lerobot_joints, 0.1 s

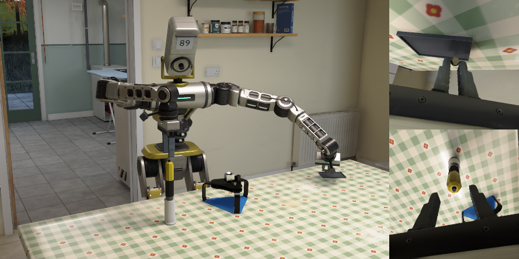R joints 107 32 -102 73 -75 92 -52, 537 -195 272, 0 1 -100, -100 -3 0, 50. L joints 73 63 -114 46 -102 86 135, 290 672 41, -58 39 -72, -56 -83 0, 14. Torso joints 400. Base. Camera 1985 -624 703, -92 33 -23, 34 94 0
{"right_j1.pos": 107.2, "right_j2.pos": 32.1, "right_j3.pos": -102.1, "right_j4.pos": 72.9, "right_j5.pos": -75.1, "right_j6.pos": 91.5, "right_j7.pos": -52.1, "right_grip.pos": 45, "left_j1.pos": 72.7, "left_j2.pos": 63.3, "left_j3.pos": -113.7, "left_j4.pos": 46.3, "left_j5.pos": -101.9, "left_j6.pos": 86.0, "left_j7.pos": 135.3, "left_grip.pos": 12, "t1.pos": 399.9, "forward.pos": 0.0, "left.pos": 0.0, "turn_left.pos": 0.0}

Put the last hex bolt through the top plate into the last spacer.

{"right_j1.pos": 107.2, "right_j2.pos": 32.1, "right_j3.pos": -102.1, "right_j4.pos": 72.9, "right_j5.pos": -75.2, "right_j6.pos": 91.5, "right_j7.pos": -52.1, "right_grip.pos": 45, "left_j1.pos": 80.1, "left_j2.pos": 72.8, "left_j3.pos": -114.5, "left_j4.pos": 64.5, "left_j5.pos": -110.2, "left_j6.pos": 85.8, "left_j7.pos": 134.7, "left_grip.pos": 0, "t1.pos": 399.9, "forward.pos": 0.0, "left.pos": 0.0, "turn_left.pos": 0.0}
